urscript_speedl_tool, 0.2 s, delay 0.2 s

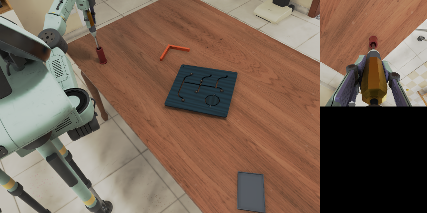R -445 747 1240, -10 99 1, -21 -1 -98, 33. Base. Camera 1014, -8 76 65, 99 11 0

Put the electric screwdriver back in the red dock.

speedl(in_tool([0.011, -0.002, 0.117, 0.00, 0.00, 0.00]), a=5)
rq_move(255)
set_base([0.000, 0.000, 0.00])
